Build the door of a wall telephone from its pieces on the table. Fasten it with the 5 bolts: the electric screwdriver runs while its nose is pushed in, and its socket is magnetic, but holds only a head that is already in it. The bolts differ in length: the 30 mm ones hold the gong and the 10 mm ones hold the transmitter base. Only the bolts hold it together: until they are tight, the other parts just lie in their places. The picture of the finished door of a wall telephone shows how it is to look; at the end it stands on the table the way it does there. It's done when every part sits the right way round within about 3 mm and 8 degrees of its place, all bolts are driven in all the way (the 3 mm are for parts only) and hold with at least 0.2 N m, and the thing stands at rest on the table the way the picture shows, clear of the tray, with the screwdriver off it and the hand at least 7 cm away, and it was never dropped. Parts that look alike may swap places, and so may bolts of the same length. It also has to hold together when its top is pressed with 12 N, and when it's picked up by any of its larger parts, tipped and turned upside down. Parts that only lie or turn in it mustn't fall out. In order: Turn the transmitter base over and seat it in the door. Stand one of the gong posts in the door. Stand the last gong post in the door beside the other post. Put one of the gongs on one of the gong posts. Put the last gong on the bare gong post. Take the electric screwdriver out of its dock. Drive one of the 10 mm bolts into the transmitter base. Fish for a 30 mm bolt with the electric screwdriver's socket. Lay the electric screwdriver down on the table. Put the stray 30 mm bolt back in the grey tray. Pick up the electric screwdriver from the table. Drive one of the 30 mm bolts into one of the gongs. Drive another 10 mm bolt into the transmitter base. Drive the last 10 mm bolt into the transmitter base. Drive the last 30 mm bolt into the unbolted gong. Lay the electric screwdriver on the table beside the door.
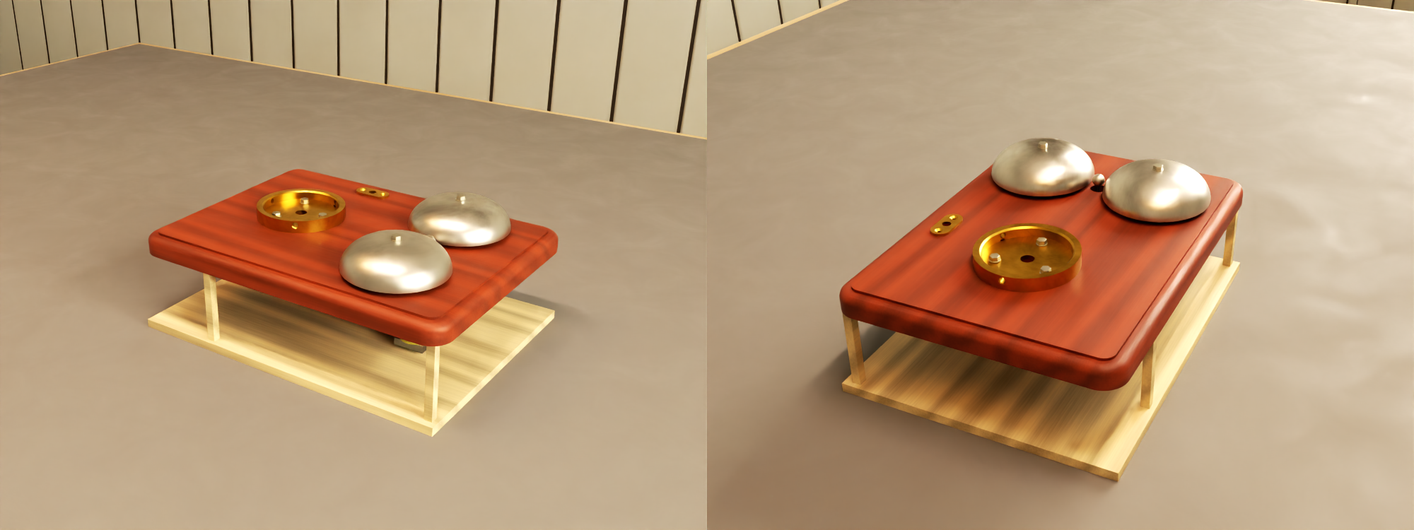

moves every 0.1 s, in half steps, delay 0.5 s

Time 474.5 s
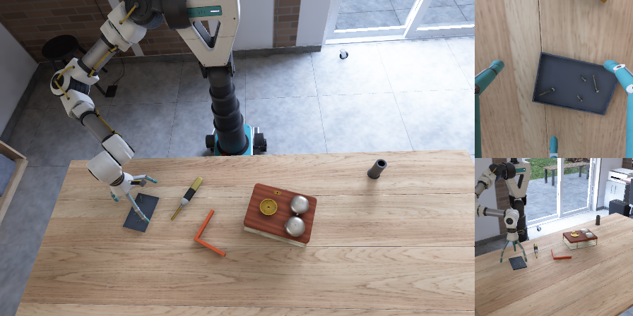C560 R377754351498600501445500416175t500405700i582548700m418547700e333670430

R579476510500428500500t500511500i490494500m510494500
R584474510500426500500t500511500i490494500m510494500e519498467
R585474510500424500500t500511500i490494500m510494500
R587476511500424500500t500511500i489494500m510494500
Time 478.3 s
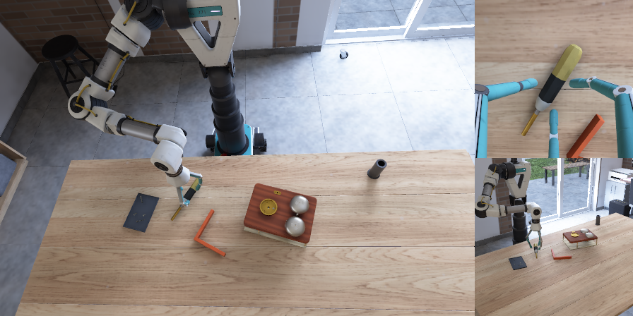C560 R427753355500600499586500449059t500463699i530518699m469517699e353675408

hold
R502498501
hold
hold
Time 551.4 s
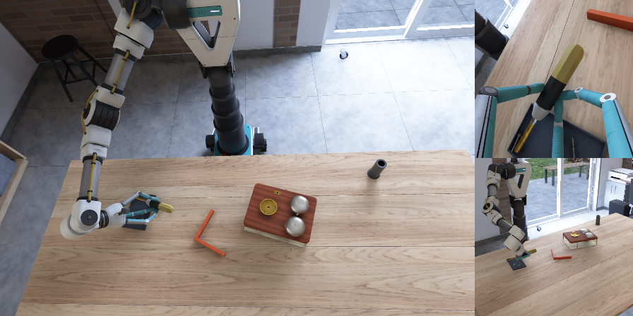C560 R395752344555571545485561423019t500477698i504512695m496512695e366678400

R503494508
hold
hold
R502494501
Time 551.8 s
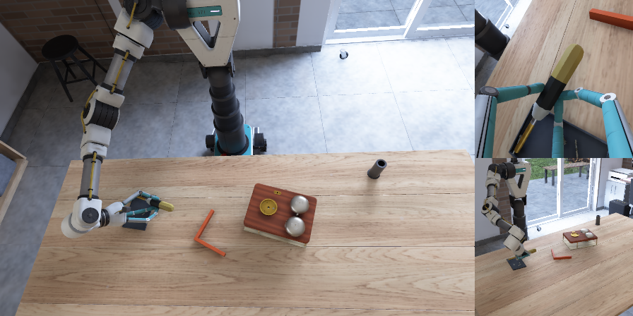C560 R395752345555571545485561423019t500477698i504512695m496512695e365679401

R503494497
R504492491
R506490487
R510490487
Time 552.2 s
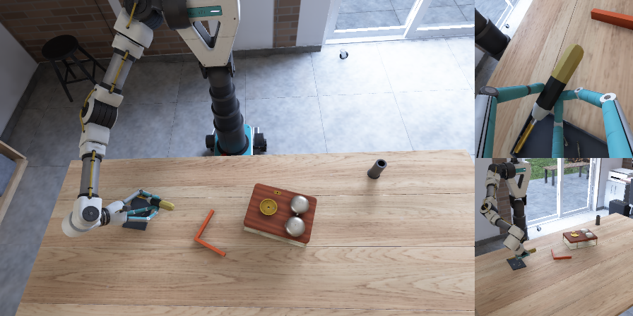C560 R396752346554571545485561423019t500477698i504512695m496512695e363678402

R518492489
R527494493
R534494493
R534494498
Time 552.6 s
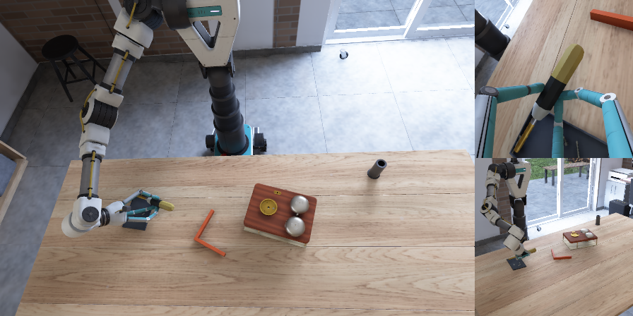C560 R396752345555570545485562423019t500477698i504512695m496512695e364678401

R530494503
R525494512500496500500
R519496520500494500500
R515498525500490500500
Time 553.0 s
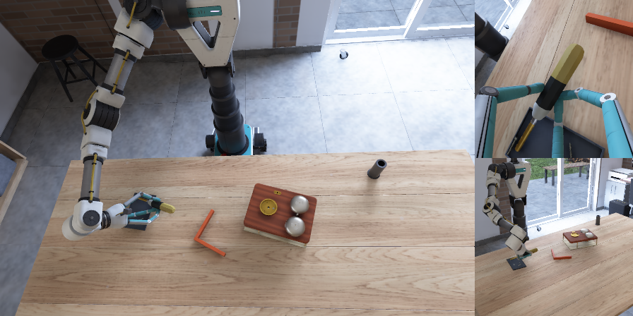C560 R398751342555570545485562423019t500477698i504512695m496512695e367677399

R510500527500490500500e490502507
R505500522
R500498515e489488499
R498498510
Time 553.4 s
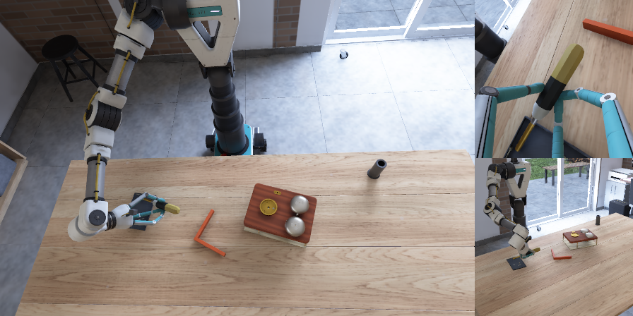C560 R402751342554571546485561422019t500477698i504512695m496512695e368678399

Ri480477486
hold
hold
hold
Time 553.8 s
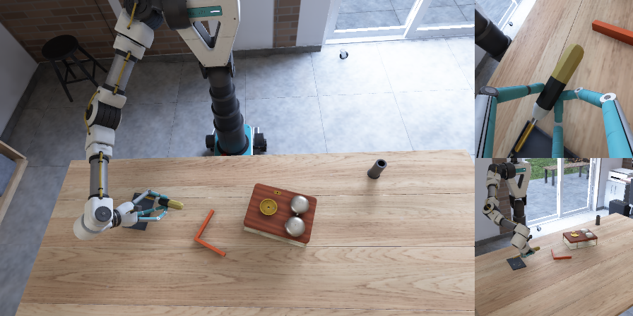C560 R404752346552571548489561422019t500477698i504512695m496512695e366679401

hold
hold
hold
hold
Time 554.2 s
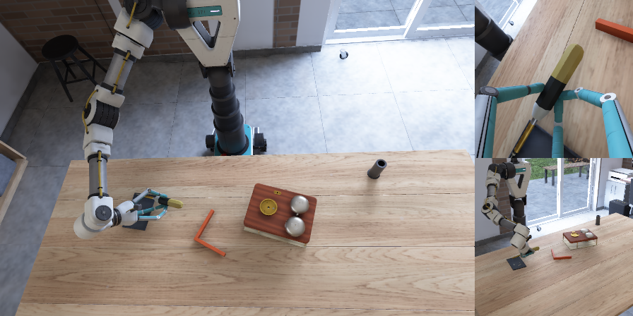C560 R404752346552570549490561422019t500477698i504511695m496511695e365678401

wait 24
R500494504499500497500
R498494505
R495496506
R495496506
R496496505
hold
hold
hold
R501496503
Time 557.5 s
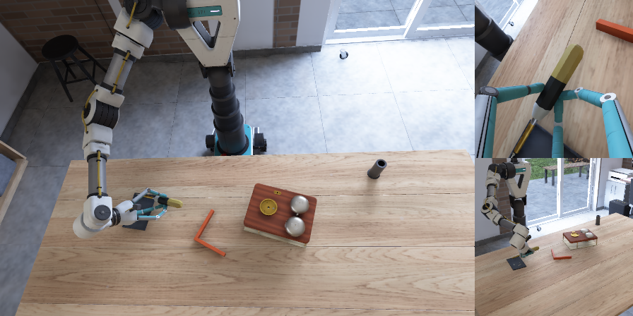C560 R403752347552570548490561422019t500477698i504511695m496511695e365678401

hold
hold
hold
hold
hold
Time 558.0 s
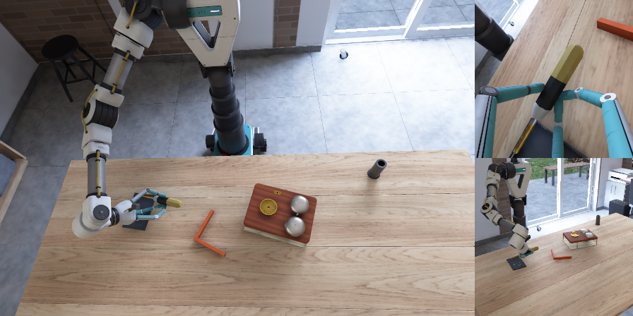C560 R402752347553570548490561422019t500477698i504511695m496511695e364678402

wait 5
R500494504496500500500
R499492506489502504500
R498492508484504506500
R498492508481506507500
R498492508480506506500
R501492507480506506500i479479487
R501492507480506506500
R500492509480506506500
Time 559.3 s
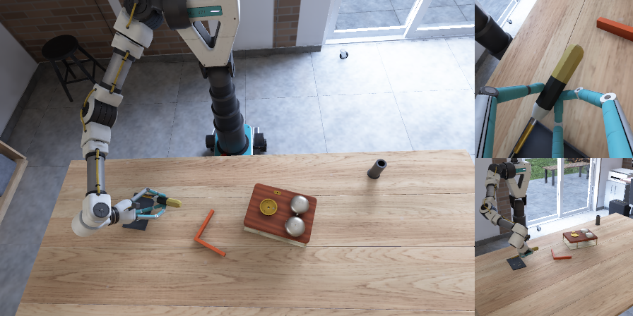C560 R402752347552572546489559420019t500477698i504511695m496511695e363679403

R501490507480506506500
R501492507480506506500
R501492507480506506500
R501492507480506506500
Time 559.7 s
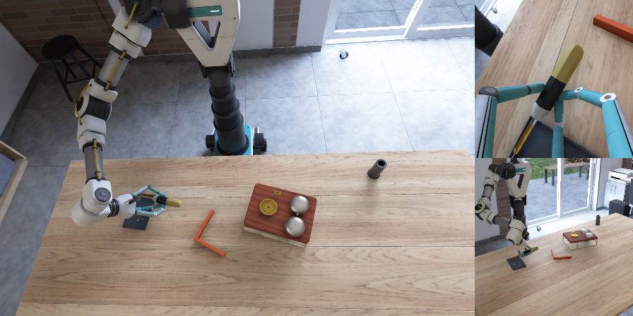C560 R402752347550579536484549414019t500477698i504512695m497511695e354680411

R501492507480506506500
R501492507481506507500
R503494508481506507500
R501494507480506506500
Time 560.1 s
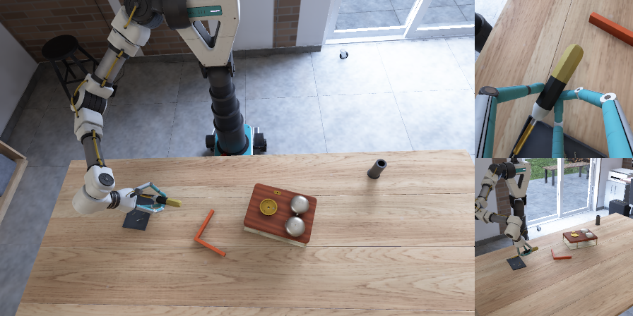C560 R402752347548584525480538410019t500477698i504512695m497511695e348680418

R502494510480506506500
R500492509480506506500
R501494507485504504500
R500494504490502502500
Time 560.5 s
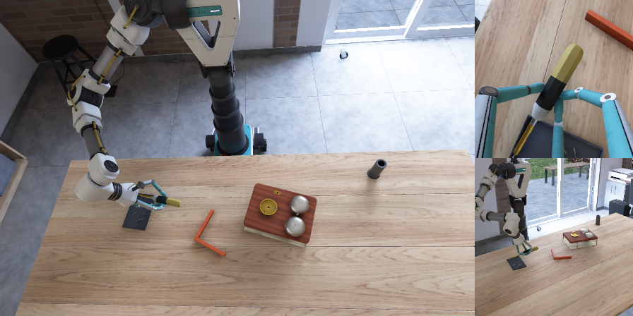C560 R401752347545588514475527407019t500477698i504512695m497511695e343680424

R501496503
hold
hold
hold
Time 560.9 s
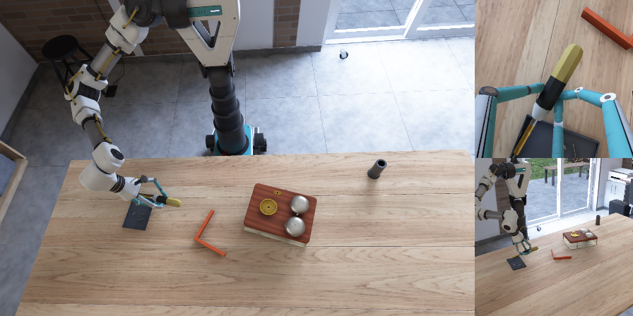C560 R401751347542591502471515405019t500477698i504512695m497511695e339680431

hold
hold
Re524540511
hold
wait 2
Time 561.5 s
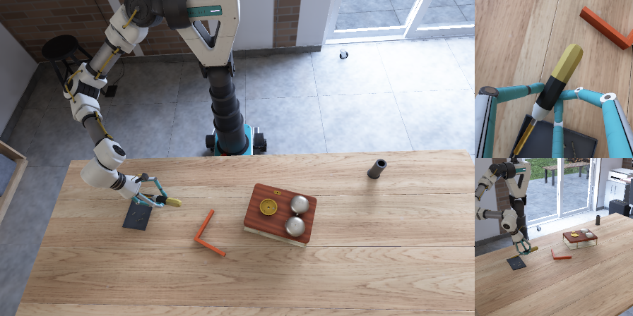C560 R401751347541591499471512405019t500477698i504512695m497511695e337679433

hold
hold
hold
hold
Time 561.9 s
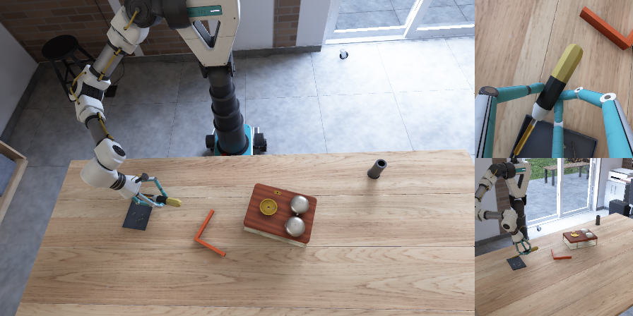C560 R401751348542591499471513405019t500477698i504511695m497511695e339683434

hold
hold
hold
hold
hold
hold
hold
hold
Rm520478487
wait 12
R501494503
R502492501
R504488502
R504484500
R505480498498500499500
R506478496495502498500
R507476494492502494500
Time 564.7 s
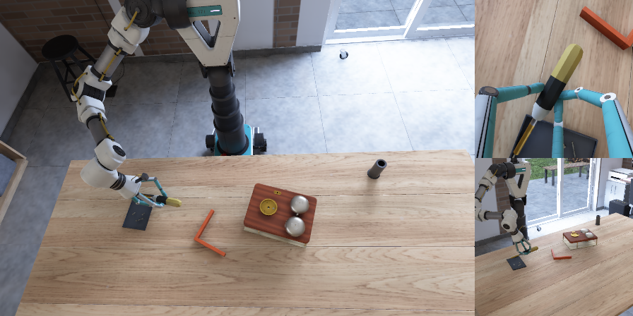C560 R401751347541591499471512405019t500477698i504511695m497511695e340685434

R507474494490502493500
R508472493490502493500
R507472490490502493500
R506476492490502493500
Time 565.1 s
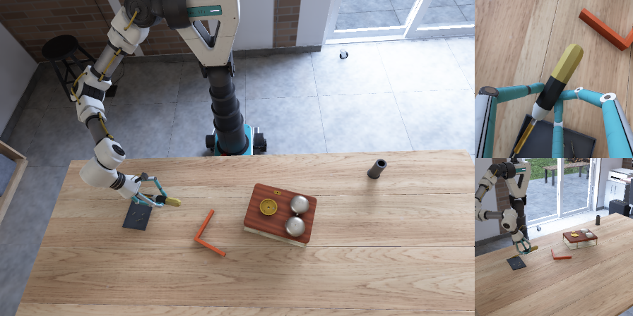C560 R402750347541591499471512405019t500477698i504511695m496511695e340684434

R505480494492502494500
R503486497
hold
hold
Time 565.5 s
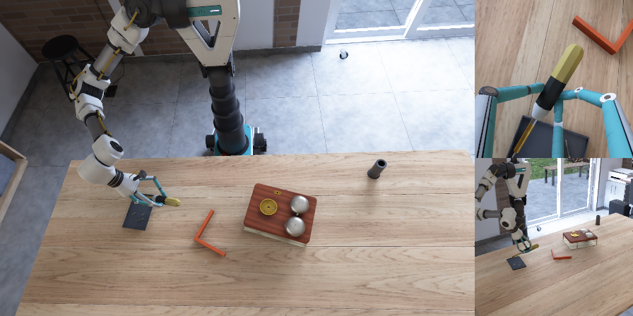C560 R403746346544590494470509405019t500477698i504511695m496511695e339684436

hold
hold
hold
hold
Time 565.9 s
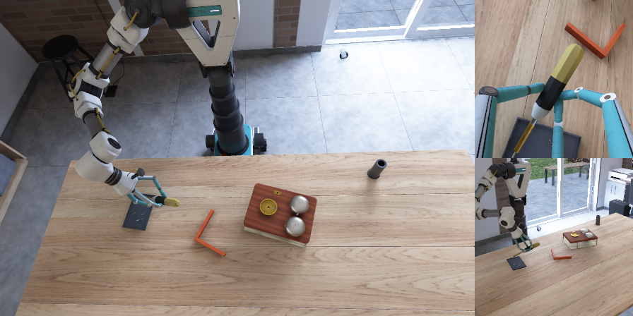C560 R403743344547588490469505405019t500477698i504511695m496511695e338683437

hold
hold
hold
hold
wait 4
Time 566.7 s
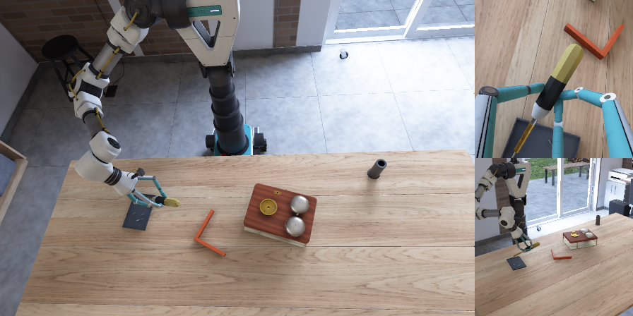C560 R404743344547588489469505405019t500477698i504511695m496511695e338683437

hold
hold
hold
hold
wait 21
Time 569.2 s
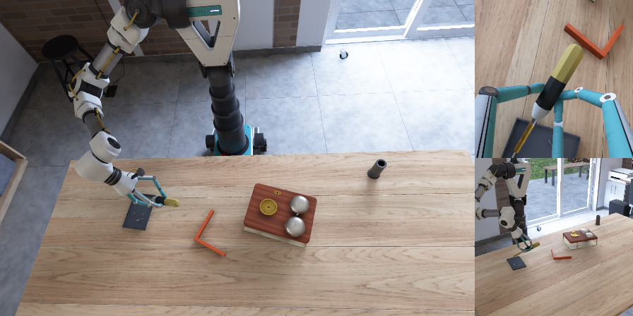C560 R404743344547588489469505405019t500477698i504511695m496511695e338683437

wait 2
R504492502
R508488502499500497500
R518478499496500494500
R530464496496500489500
R545450494494500484500
R560434490494500480500
R575424486492500474500
R587416483491500472500
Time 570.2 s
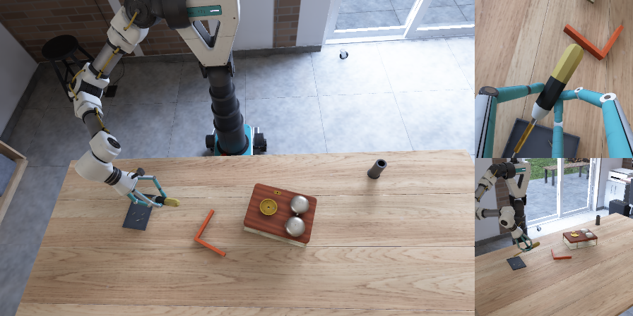C560 R404743343548587489469505405019t500477698i504511695m496511695e338683437

R597414481490500469500
R603416481489500466500
R608418481489500466500
R610424480489500466500
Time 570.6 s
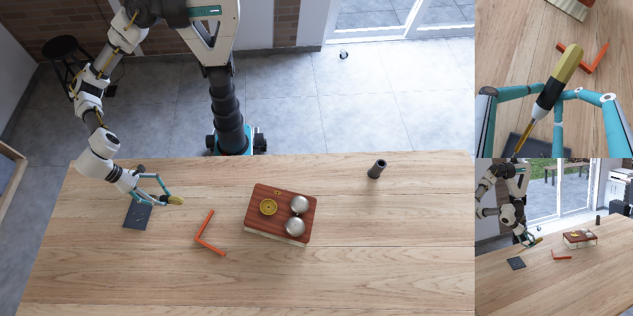C560 R412735342555582486470505405019t500477698i504511695m496511695e338684437

R615430480488500468500m520479487
R617438479488500468500
R620444478488500468500
R623448477489500466500
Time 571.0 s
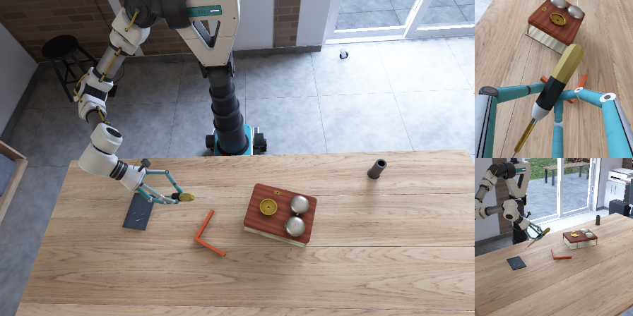C560 R428721338569571482470504405019t500477698i504511695m496511695e342686434

R625454476489500466500
R625460476489500466500
R628466475488500468500
R628470475488502468500
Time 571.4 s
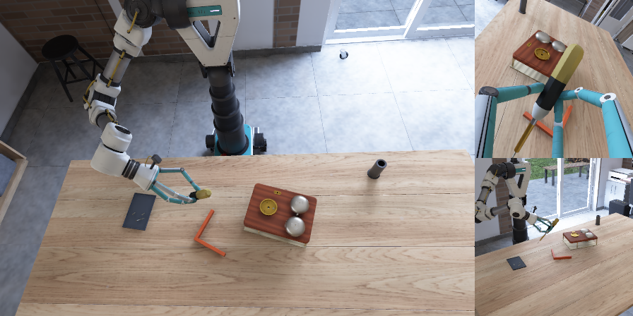C560 R448710334580556478471504404019t500477698i504511695m496511695e349692430

R630474476488502468500
R632480477488502468500
R632488477488502468500
R632494475488502468500
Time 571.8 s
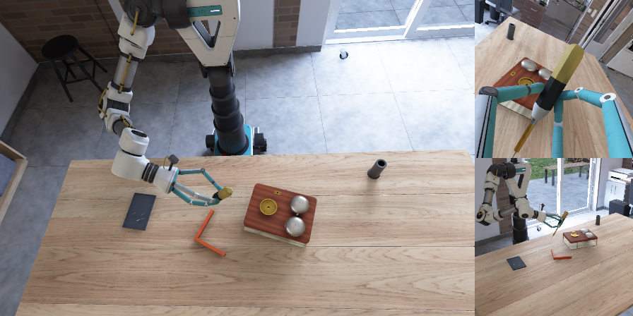C560 R468702329589539476472503404019t500477698i504511695m496511695e361699425

R632500475490502469500
R630506476490502469500
R622508479491502472500
R608510481492502474500
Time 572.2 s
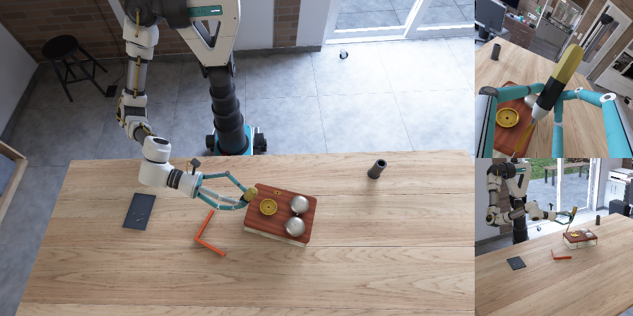C560 R490697324594521473472502404019t500477698i504511695m496511695e377706421

R588510485492502479500
R566508491493502486500
R544504496495502491500
R524500500
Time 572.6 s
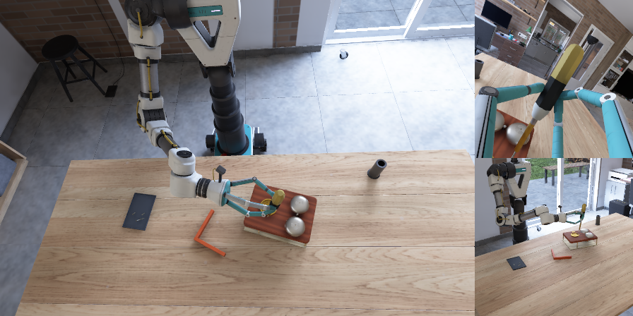C560 R509696320596504472472501404019t500477698i504511695m496511695e396710419

R511498501
hold
hold
hold
